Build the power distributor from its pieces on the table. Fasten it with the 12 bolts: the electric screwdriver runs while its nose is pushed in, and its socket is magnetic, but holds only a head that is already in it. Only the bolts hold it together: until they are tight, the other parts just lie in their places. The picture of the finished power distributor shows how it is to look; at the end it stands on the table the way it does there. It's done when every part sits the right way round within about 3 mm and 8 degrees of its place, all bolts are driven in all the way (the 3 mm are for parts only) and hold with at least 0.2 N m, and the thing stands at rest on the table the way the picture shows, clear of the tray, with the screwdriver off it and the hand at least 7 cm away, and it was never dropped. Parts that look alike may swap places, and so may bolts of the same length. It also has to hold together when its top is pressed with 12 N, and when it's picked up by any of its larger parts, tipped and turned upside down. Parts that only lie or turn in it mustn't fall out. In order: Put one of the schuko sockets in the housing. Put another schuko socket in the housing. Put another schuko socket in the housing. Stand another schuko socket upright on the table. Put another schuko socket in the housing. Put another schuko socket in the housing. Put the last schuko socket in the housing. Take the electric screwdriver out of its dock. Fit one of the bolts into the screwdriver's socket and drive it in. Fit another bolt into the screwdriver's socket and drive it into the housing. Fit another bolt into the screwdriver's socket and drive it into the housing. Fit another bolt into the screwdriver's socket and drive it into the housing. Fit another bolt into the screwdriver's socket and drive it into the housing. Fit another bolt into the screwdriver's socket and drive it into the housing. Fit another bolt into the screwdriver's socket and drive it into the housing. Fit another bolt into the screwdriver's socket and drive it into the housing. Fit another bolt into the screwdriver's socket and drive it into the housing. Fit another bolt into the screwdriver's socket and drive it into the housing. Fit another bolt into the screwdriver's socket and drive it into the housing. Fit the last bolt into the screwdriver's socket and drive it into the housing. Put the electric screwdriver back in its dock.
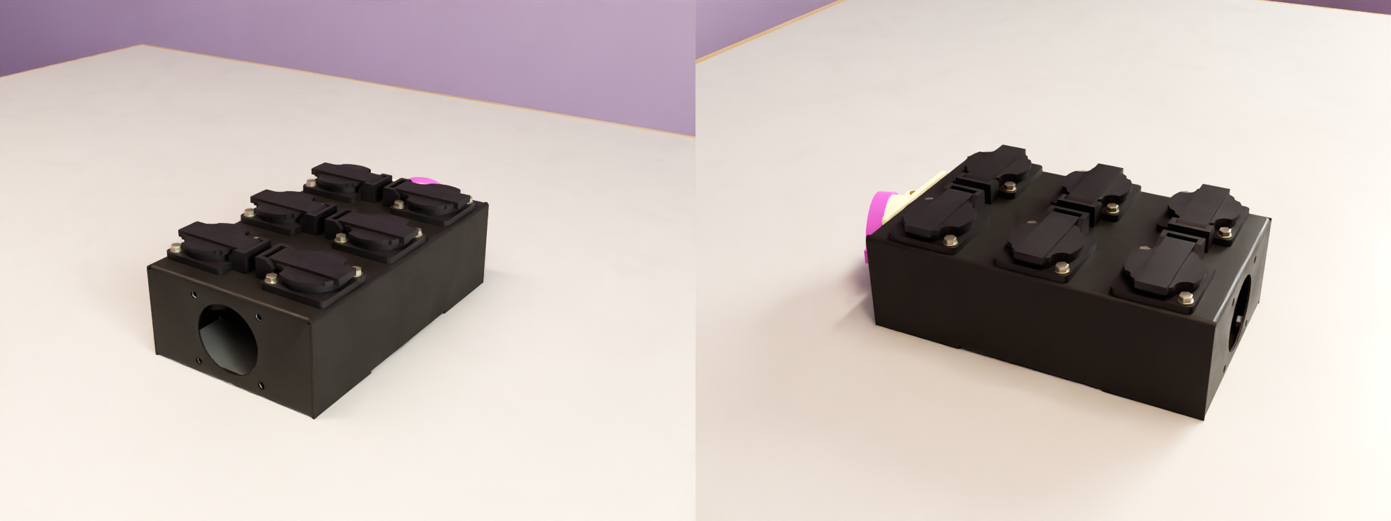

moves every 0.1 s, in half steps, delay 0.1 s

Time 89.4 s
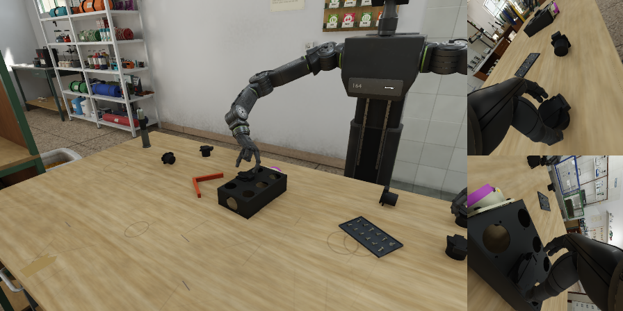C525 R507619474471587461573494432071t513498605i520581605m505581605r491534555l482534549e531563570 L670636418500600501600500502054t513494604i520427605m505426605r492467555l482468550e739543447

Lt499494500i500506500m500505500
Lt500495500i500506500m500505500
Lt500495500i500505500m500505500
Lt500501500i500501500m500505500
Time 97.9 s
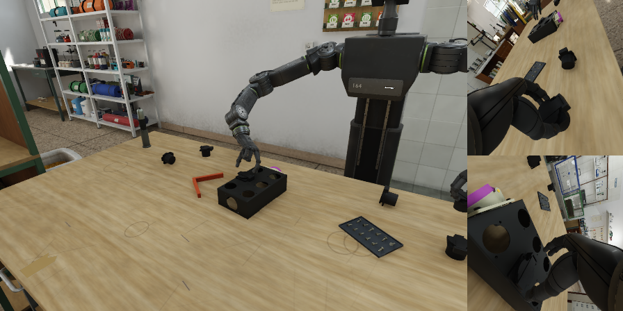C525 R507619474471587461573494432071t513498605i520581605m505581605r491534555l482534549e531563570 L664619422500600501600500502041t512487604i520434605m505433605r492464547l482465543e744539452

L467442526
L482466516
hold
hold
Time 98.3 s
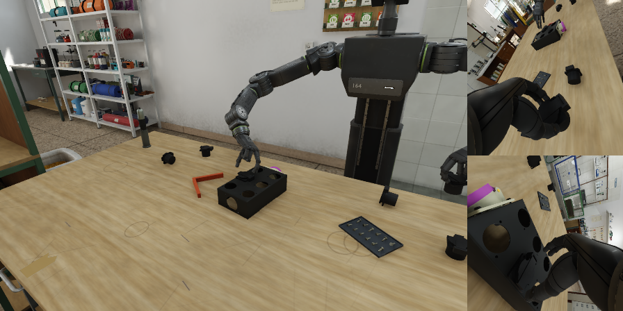C525 R507619474471588461573494432071t513498605i520581605m505581605r491534555l482534549e531563570 L659610426501600501600499502041t512487604i520434605m505433605r492464547l482465543e745539452

hold
hold
hold
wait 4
B500496500
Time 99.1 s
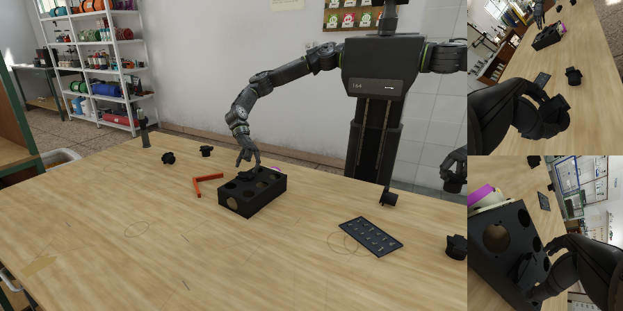C525 R507619474471587461573494432071t513498605i520581605m505581605r491534555l482534549e531563570 L659610426500600501600500502041t512487604i520434605m505433605r492464547l482465543e745539452

B500488500
B500478500
B500469500
B500461500
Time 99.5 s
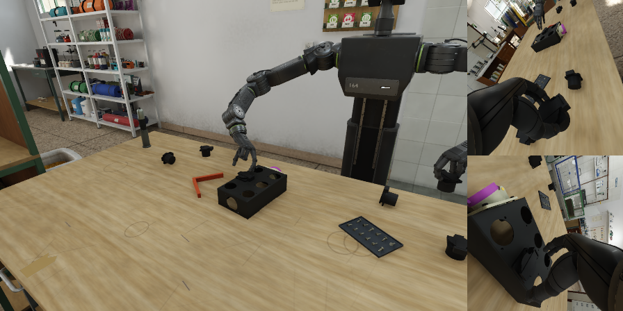C525 R499619480471587461573494432071t513498605i520581605m505581605r491534555l482534549e524563575 L651610432500600501600500502041t512487604i520434605m505433605r492464547l482465543e738539457

B499454500
B499447500
B500441500
B500437501
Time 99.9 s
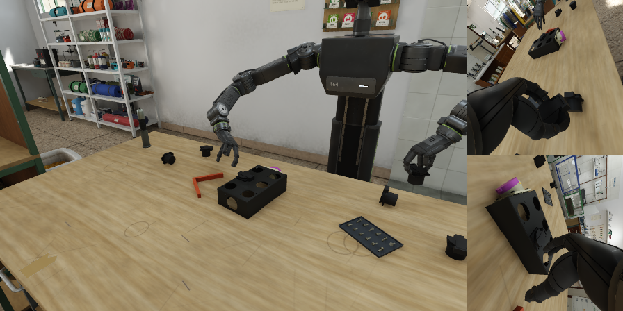C525 R483618491471587461573494432071t513498605i520581605m505581605r491534555l482534549e507563588 L635610444500600501600500502041t512487604i520434605m505433605r492464547l482465543e720539470

B500434501
B499431500
B499429500
B499429500
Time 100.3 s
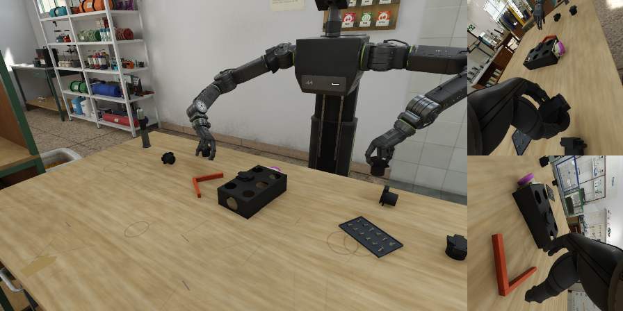C525 R460619508471588461573494432071t513498605i520581605m505581605r491534555l482534549e484563605 L611610461500600501600500502041t512487604i520434605m505433605r492464547l482465543e697539487

B500431500
B500433500
B500437500
B499442500
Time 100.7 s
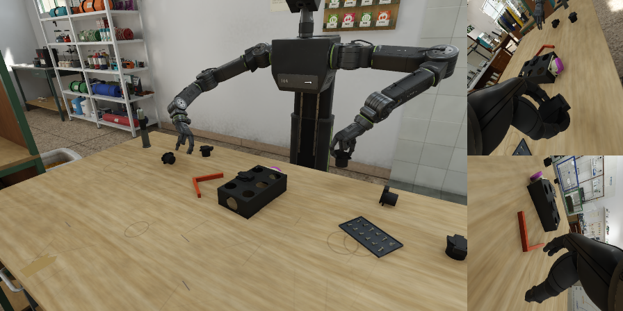C525 R434619527472588461573494432071t513498605i520581605m505581605r491534555l482534549e461563622 L585610479501600501600499502041t512487604i520434605m505433605r492464547l482465543e674539504

B499447500
B500454500
B500462500
B500470500
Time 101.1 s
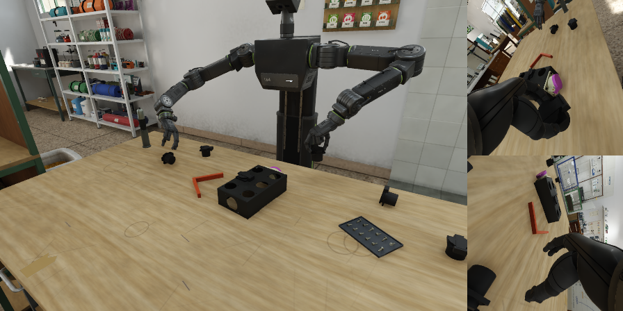C525 R419619538472588461573493432071t513498605i520581605m505581605r491534555l482534549e445563633 L570609490501600501600499502041t512487604i520434605m505433605r492464547l482465543e658539516

B500478501
B500487501
hold
hold
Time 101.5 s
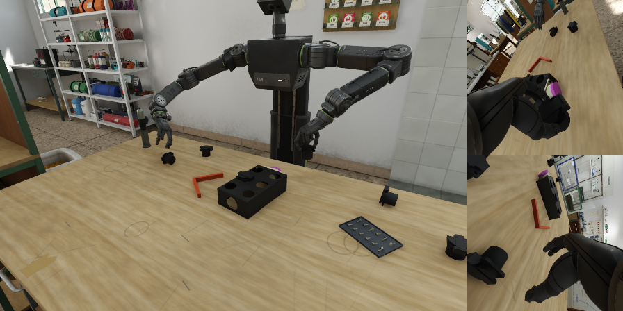C525 R415619541472587461574494433071t513498605i520581605m505581605r491534555l482534549e439563637 L567609493501600501600499503041t512487604i520434605m505433605r492464547l482465543e653539520

hold
hold
hold
hold
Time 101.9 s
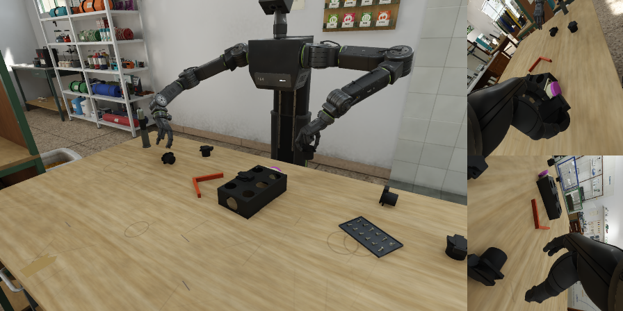C525 R416619540471588461574494433071t513498605i520581605m505581605r491534555l482534549e439563637 L567610493500600501600500502041t512487604i520434605m505433605r492464547l482465543e653539519

hold
hold
hold
hold
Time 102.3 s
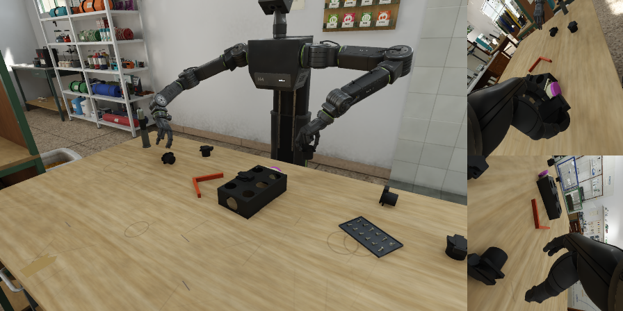C525 R416619540471587461574494433071t513498605i520581605m505581605r491534555l482534549e439563637 L567610493500600501600500502041t512487604i520434605m505433605r492464547l482465543e653539519

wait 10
L497498500500498500500
L483498490499492498500
L463496475500482497500
L436498455501470494500
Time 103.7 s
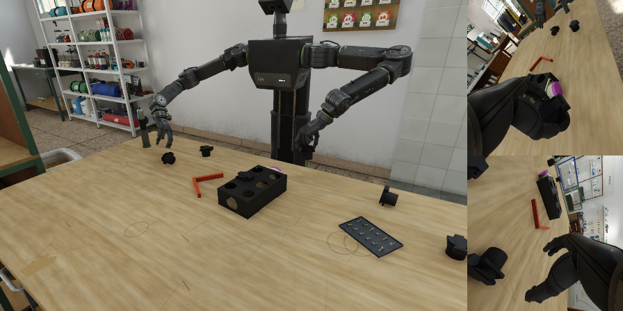C525 R416619540471587461574494433071t513498605i520581605m505581605r491534555l482534549e439563637 L565610491501600501600499507041t512487604i520434605m505433605r492464547l482465543e651538517

L412500440501460492500
L397502431501452492500
L390500429501448492500
L390500429501448492500e376496434
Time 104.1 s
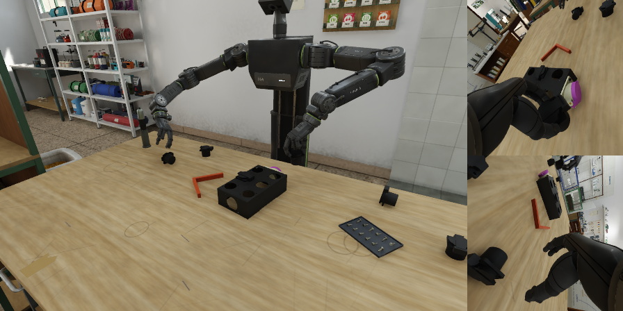C525 R416619540471588461574494433071t513498605i520581605m505581605r491534555l482534549e439563637 L549610480506600504595493531041t512487604i520434605m505433605r492464547l482465543e636538505

L388500430501448492500
L389500427501448492500
L390500426501450492500
L399504432503452493500e367506475
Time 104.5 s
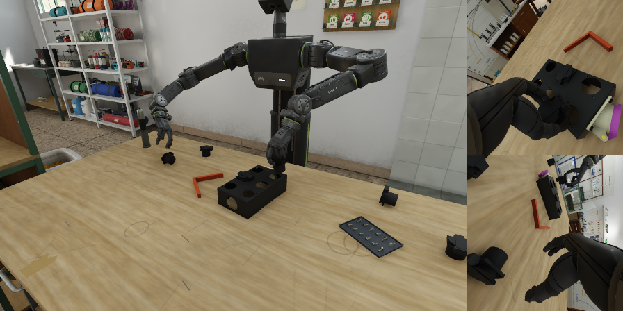C525 R416619540471587461574494433071t513498605i520581605m505581605r491534555l482534549e440563637 L531611468510599509581487557041t512487604i520434605m505433605r492464547l482465543e614539497

Re499506498 L414510441504458495500
L445520461500472497500e414512493
L473530480499484498500
L493522493
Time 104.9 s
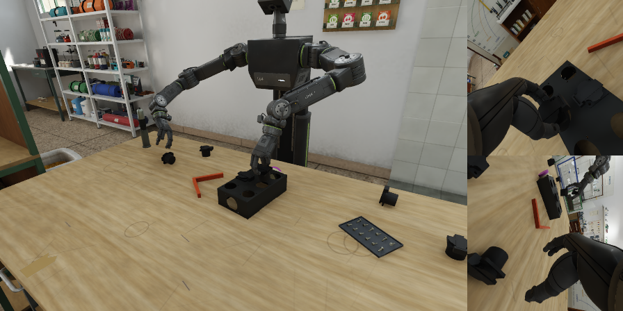C525 R415619540472587461574494433071t513498605i520581605m505581605r491534555l482534549e439563637 L519614460510599513568483571041t512487604i520434605m505433605r492464547l482465543e598541495

hold
hold
hold
hold
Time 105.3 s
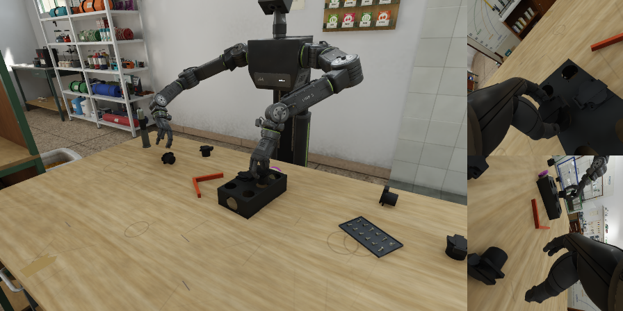C525 R415619540472587461574494433071t513498605i520581605m505581605r491534555l482534549e439563637 L519616460510599513568484572041t512487604i520434605m505433605r492464547l482465543e597541495

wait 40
Lt501479496i499511499
hold
hold
Li499511498
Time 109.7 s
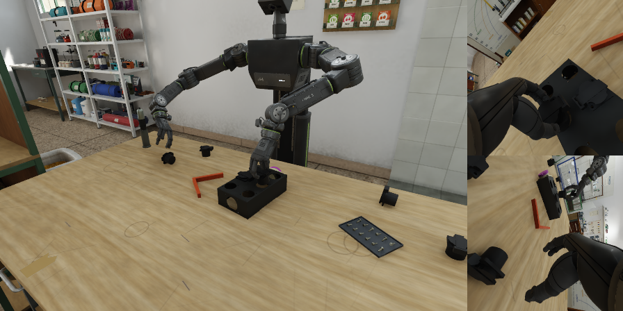C525 R415619540472588461574494433071t513498605i520581605m505581605r491534555l482534549e439563637 L519616460510599513568484572041t512487604i520434606m505433605r492464547l482465543e597541495

hold
hold
hold
hold
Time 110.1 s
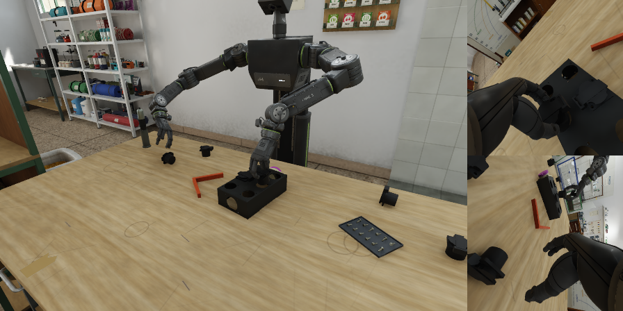C525 R415619540472587461574494433071t513498605i520581605m505581605r491534555l482534549e439563637 L519616460510599513568484572040t512487604i521435605m505433605r492464547l482465543e597541495

hold
hold
Lt502478495
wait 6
Lt503479495
hold
hold
hold
Lt501479496
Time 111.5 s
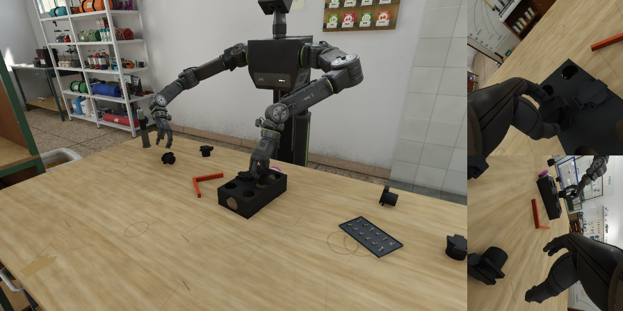C525 R415619540472587461574494433071t513498605i520581605m505581605r491534555l482534549e439563637 L519616460510599513568484572040t513487604i521434605m505433605r492464547l482465543e597541495

hold
hold
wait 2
L503502500501502502500
L502504499
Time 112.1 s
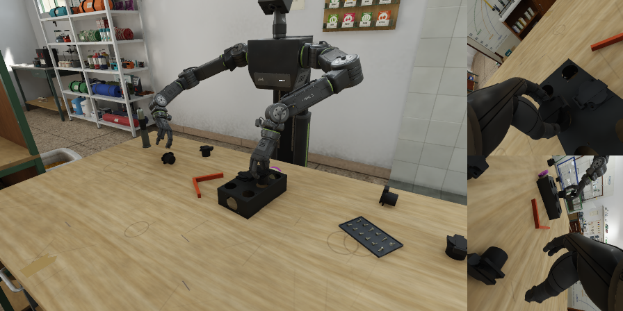C525 R415619540472587461574494433071t513498605i520581605m505581605r491534555l482534549e439563637 L519616460510599513568484572041t513487604i521434605m505433605r492464547l482465543e597541495

L502506499501502502500
L501508502
L501508502m500510498
L500508500
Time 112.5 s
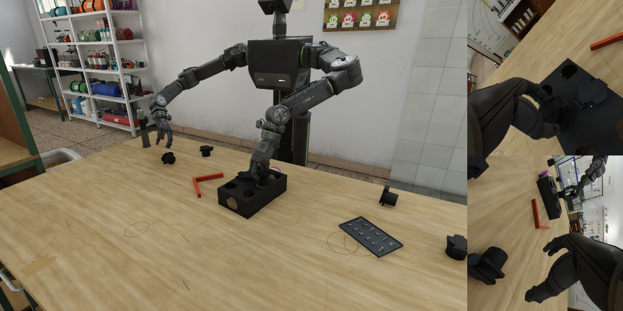C525 R415619540472588461574494433071t513498605i520581605m505581605r491534555l482534549e439563637 L519617460510599513569484571041t513487604i521434605m505433605r492464547l482465543e597542495

L499504498
L498502497
L497500495
hold
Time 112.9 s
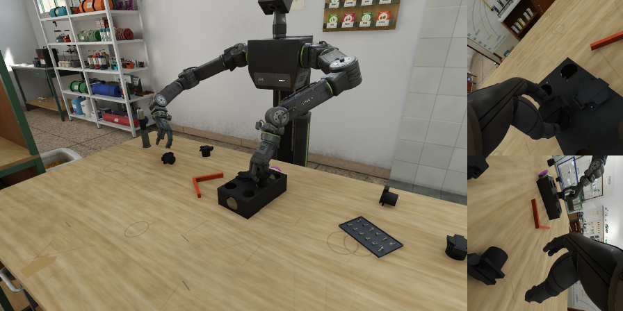C525 R415619540472587461574494433071t513498605i520581605m505581605r491534555l482534549e439563637 L519618459510599513569484571041t513487604i521434605m505433605r492464547l482465543e596543495

L499498498498500504500
L501498502496500505500
L502500503493500507500
L502500503493500507500
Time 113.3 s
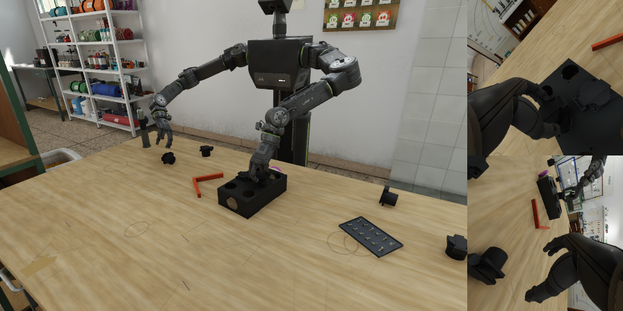C525 R416619540472587461574494433071t513498605i520581605m505581605r491534555l482534549e439563637 L518618459507599511569487571040t513487604i520435605m505434605r492464547l482465543e597543495

L502502503491500509500
L502502503491500509500
L503504505491502509500
L505504504493502507500
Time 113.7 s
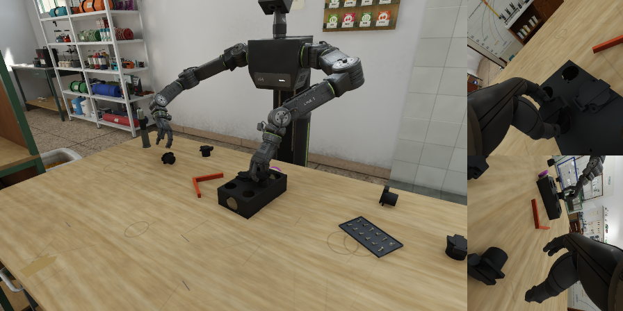C525 R416619540472587461574494433071t513498605i520581605m505581605r491534555l482534549e439563637 L519619459503600507570493571040t513488605i520435605m505434605r492464547l482465543e599544495

L505506504493500507500
L505506504491500509500
L505506504491500509500
L505506504491500509500
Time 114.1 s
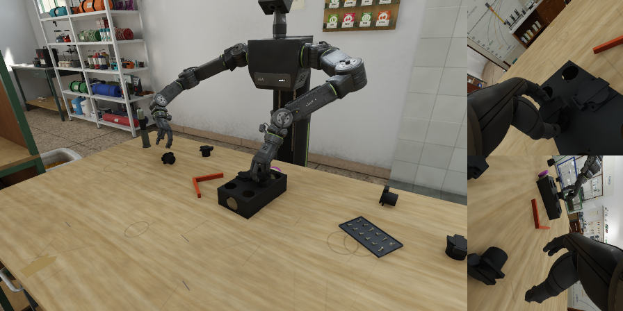C525 R416619540472587461574494433071t513498605i520581605m505581605r491534555l482534549e439563637 L519620460499600503570498572040t513488605i520435605m505434605r492464547l482465543e602545495

L505506504491500509500
L503508505491500509500
L503512505
L504514502
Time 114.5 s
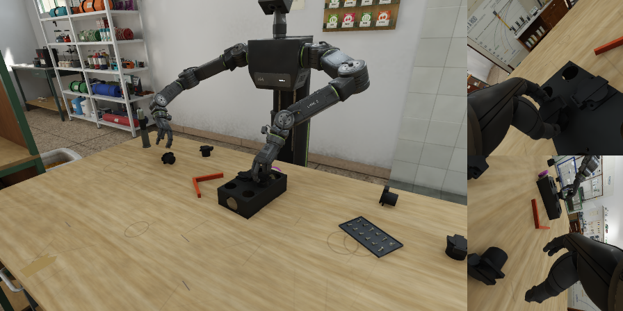C525 R416619540472587461574494433071t513498605i520581605m505581605r491534555l482534549e439563637 L520621460495600499570504572040t513488605i520435605m505434605r492464547l482465543e605547496

L504514502
L504514502
L502516503
L501514502e490504500
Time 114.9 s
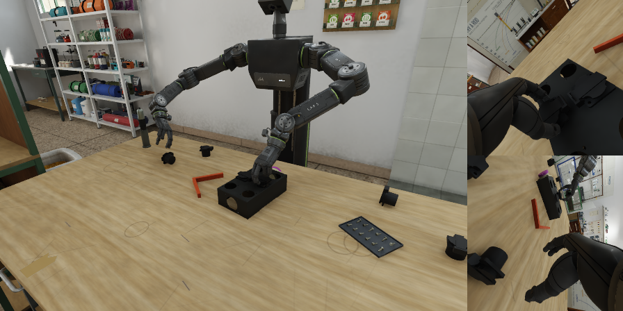C525 R415619540472588461574494433071t513498605i520581605m505581605r491534555l482534549e439563637 L520624460494600498570505571040t513488605i520435605m505434605r492464547l482465543e605549496

L503512500
L503510500
Lt501478495
L502504503
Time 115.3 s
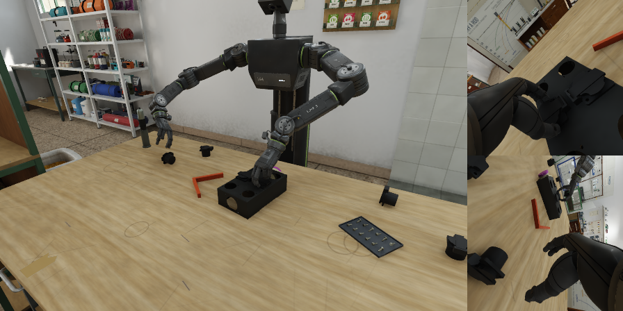C525 R415619540472587461574494433071t513498605i520581605m505581605r491534555l482534549e439563637 L520626460494600498570505572040t513487604i521435605m505434605r492464547l482465543e604550496

hold
hold
L501500502
hold
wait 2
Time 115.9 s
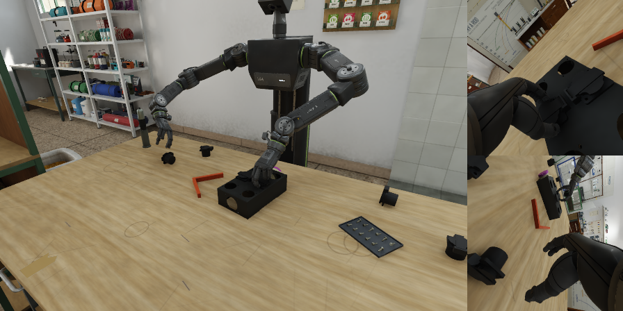C525 R415619540472587461574494433071t513498605i520581605m505581605r491534555l482534549e439563637 L520626460494600498570505572043t512488604i520433605m505432605r492464547l482465543e604550496

hold
hold
hold
hold
hold
hold
hold
hold
hold
hold
Lt502478495
hold
hold
hold
hold
hold
hold
hold
hold
hold
hold
hold
hold
hold
hold
hold
hold
hold
hold
hold
hold
hold
hold
hold
hold
hold
hold
hold
hold
hold
Li498511498
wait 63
Lt501481497i499509499m500509498
Lt500492499i499504499m500504499
Lt500501500i500499500m500499500
Lt500501500i500499500m500499500
L503500500t500502500i500498500m500498500
Lt500502500i500498500m500498500
Lt500505500i500496500m500496500
Lt500508500i500494500m500494500r500500503l500500502
Lt500508500m500496500l500502504
L501500502t500507500r500502506l501502505
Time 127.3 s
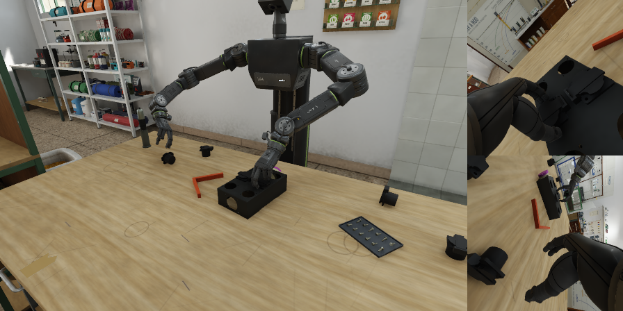C525 R415619540472587461574494433071t513498605i520581605m505581605r491534555l482534549e439563637 L520626460494600498570505572056t513495605i520427605m505426605r492464549l482465545e604550496

Lr500501503l500501503
Lr500500503
Lt500501500r500500502l500500501
Lt500499500
L503498500l500500501
L503484500t501498500r500501501l500500501
